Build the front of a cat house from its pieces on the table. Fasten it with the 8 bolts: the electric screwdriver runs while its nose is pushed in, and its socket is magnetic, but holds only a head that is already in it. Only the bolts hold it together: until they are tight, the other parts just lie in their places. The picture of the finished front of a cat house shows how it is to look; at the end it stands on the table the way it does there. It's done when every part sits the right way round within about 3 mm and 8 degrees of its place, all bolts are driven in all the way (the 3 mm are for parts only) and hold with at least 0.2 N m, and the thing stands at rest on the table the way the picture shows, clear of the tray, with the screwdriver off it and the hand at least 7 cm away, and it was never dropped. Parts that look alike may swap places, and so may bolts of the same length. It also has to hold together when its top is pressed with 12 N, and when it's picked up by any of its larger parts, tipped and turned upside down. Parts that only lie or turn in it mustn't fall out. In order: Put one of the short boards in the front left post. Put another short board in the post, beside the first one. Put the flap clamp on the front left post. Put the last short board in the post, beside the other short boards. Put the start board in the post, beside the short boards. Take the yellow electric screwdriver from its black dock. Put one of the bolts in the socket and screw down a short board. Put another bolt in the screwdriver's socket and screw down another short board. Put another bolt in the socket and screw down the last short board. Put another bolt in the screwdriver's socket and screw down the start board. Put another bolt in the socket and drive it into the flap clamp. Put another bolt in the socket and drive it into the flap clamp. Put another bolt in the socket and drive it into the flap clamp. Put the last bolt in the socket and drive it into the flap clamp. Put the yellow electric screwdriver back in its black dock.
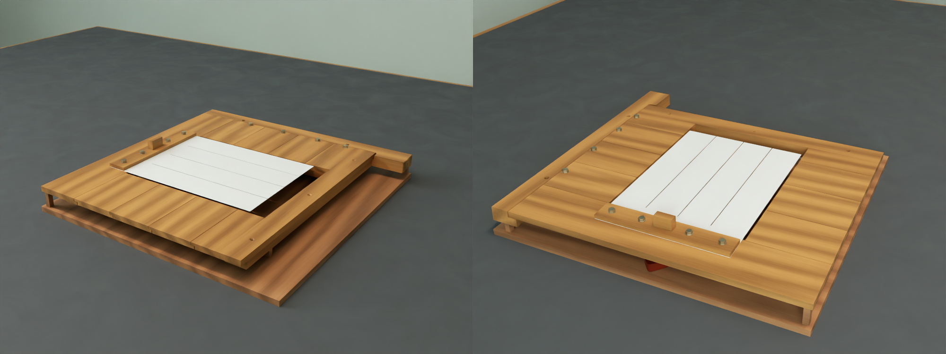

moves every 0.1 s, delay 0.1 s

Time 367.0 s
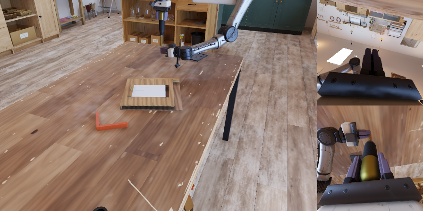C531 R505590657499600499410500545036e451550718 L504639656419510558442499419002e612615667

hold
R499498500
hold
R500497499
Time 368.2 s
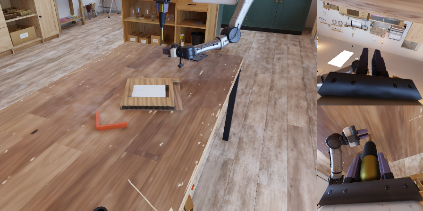C531 R505576656500600499429501570036e451544716 L511640655423521561438499422009e621617662

R500489499500522500500 L539509515480518481497
R500493499500514500500 L540509516477519480500
R500496500500506500500 L539510518475520481500
L538509519473520483500
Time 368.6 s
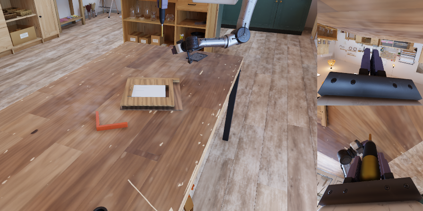C531 R505572656499600499452500588036e451542715 L528643662452560564419498441007e631613650

L539509517472520485497
L539509515471520487500
L537509514470519489500
L536508514470519491503
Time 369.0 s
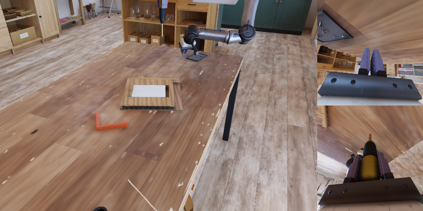C531 R505572656499600499452501588036e451542715 L545648670484590540405498468000e634608643

L536506514469520493500e499490488
L536504512469519495500
R500499499 L534505511470518498500
L530507511473517500500
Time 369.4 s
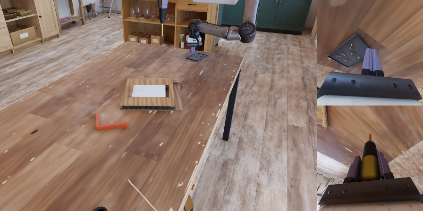C531 R505572656499600499452500588036e451542715 L560650676498600497400498497005e634605639

L521509508480513500500
L512511505488508500500e496500500
L504511501494503500500
L500509499
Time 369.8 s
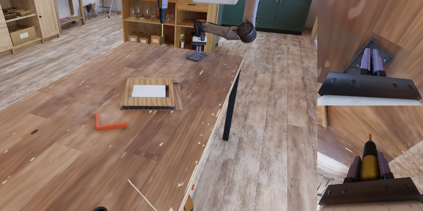C531 R505572656499600499452500588036e451542715 L569655680495596472401499514005e633606639

hold
hold
L500500500
hold
hold
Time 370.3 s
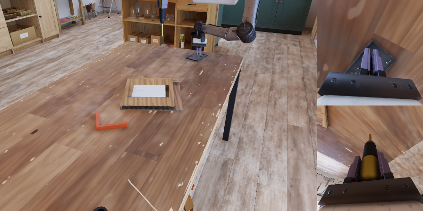C531 R505572656499600499452500588036e451542715 L569656679496596471401500514005e634606640

hold
hold
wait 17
L500502500500501500500
L500506500500503500500
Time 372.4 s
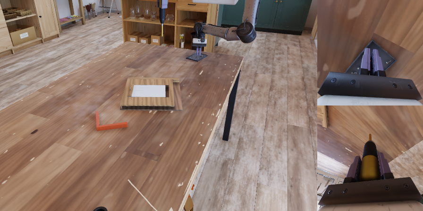C531 R505572656499600499452500588036e451542715 L569656679496596471401500514005e634606640

L500509499500503500500
L499512499500503500500
L499512499500503500500
L500509499
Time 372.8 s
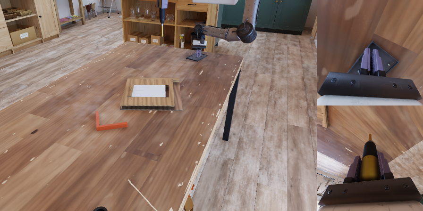C531 R505572656499600499452500588036e451542715 L569661679494596471402500518005e634607640

L501505499
L500503500
L499502500
hold
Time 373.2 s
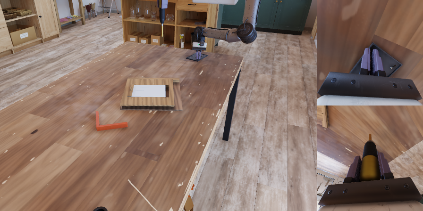C531 R505572656499600499452501588036e451542715 L569663679494596471402500519005e635607641

L499501500500500500497
hold
hold
L499501500500500500509
L499501500500500500497
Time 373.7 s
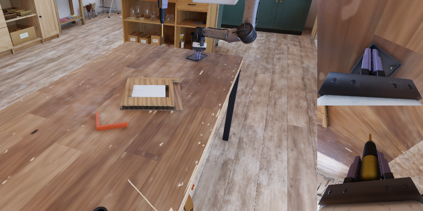C531 R505572656499600499452500588036e451542715 L569663679495596471402500519002e634607641

hold
L500501499
hold
hold
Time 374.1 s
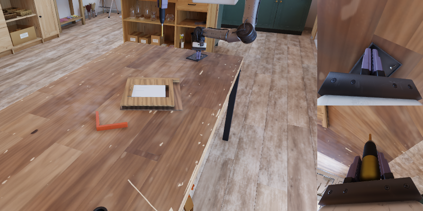C531 R505572656499600499452500588036e451542715 L569663679495596472402500519002e634607641

hold
L500501500500500500509
hold
hold
hold
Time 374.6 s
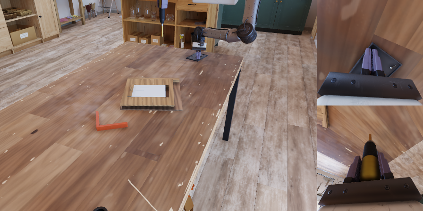C531 R505572656499600499452500588036e451542715 L568663679494596472402500519002e634607641

hold
L500501499500500500509
hold
hold
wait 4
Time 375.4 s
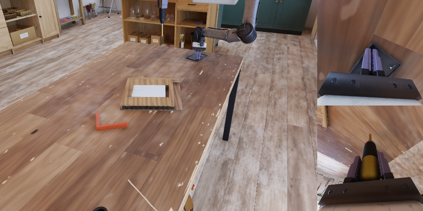C531 R505572656499600499452500588036e451542715 L568663679494596472402500520002e635607641

hold
hold
hold
hold
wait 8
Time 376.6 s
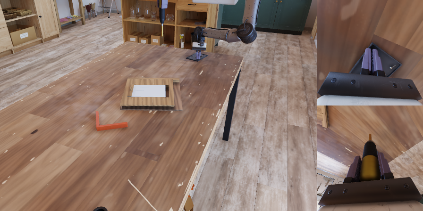C531 R505572656499600499452500588036e451542715 L568663679494596472402500520002e635607641

hold
hold
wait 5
R498500501 L500499500
R494505502500501500500 L500493500e497496497
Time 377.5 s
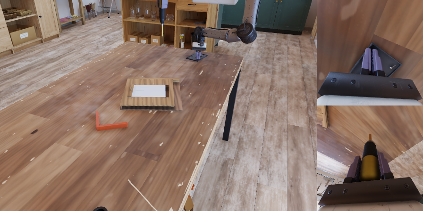C531 R505573656499600499452501588036e451542716 L569663679494596472402500519002e635607641

R488512504500502500500 L499484500
R477521505500504500500 L499472499
R469528506500505500500 L500466498e496490491
R465532507500505500500 L499469498
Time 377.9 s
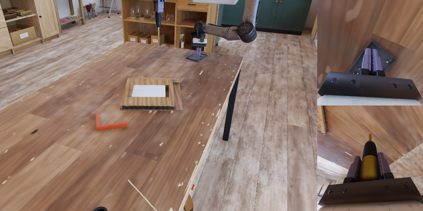C531 R496582658499600499457501590036e449545725 L569652679494596472402500519002e633603637

R464532506500505500500 L498478499
R467530506501505500500 L499489500
R471527505501504501500
R478520503500503501500
